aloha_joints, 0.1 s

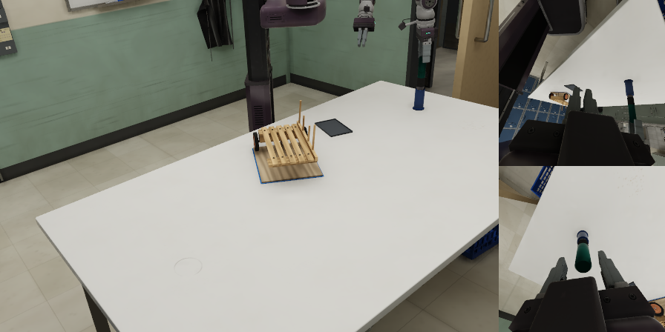R joints -7 55 28 62 -1 32 8, 545 -127 222, 5 -1 -100, 1 -100 1, 60. L joints 26 58 23 98 48 42 1, 328 197 208, -16 -63 -76, 97 -26 0, 10. Torso joints 911. Base. Camera 81 -2105 794, -13 87 -47, 99 10 -8
[0.450, 1.011, 0.401, 1.711, 0.845, 0.725, 0.017, 0.10, -0.130, 0.968, 0.482, 1.085, -0.013, 0.555, 0.138, 0.64, 0.911, 0.000, 0.000, 0.000]

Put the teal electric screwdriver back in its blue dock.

[0.450, 1.011, 0.400, 1.711, 0.844, 0.725, 0.019, 0.11, -0.127, 0.874, 0.471, 1.136, -0.011, 0.617, 0.132, 0.64, 0.911, 0.000, 0.000, 0.000]
